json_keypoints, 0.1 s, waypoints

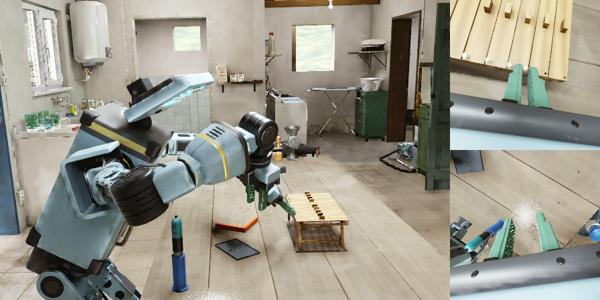R 476 -337 1064, -1 33 -94, 65 -71 -26, 32. L 625 71 886, 69 0 -72, 0 -100 0, 10. Base. Camera 412 -1387 1416, -1 98 -20, 100 1 -3
{"right": {"points": [477.3, -377.3, 1177.2, 459.2, -318.7, 1070.8, 493.0, -355.7, 1057.4]}, "left": {"points": [542.5, 70.7, 972.3, 625.5, 55.5, 885.6, 625.4, 85.7, 885.5]}, "base": [0.0, 0.0, 0.000]}

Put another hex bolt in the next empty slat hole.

{"right": {"points": [477.5, -376.3, 1176.4, 459.4, -317.8, 1070.0, 493.2, -354.8, 1056.6]}, "left": {"points": [542.1, 70.5, 975.8, 625.5, 55.5, 889.5, 625.5, 85.7, 889.5]}, "base": [0.0, -0.2, 0.000]}
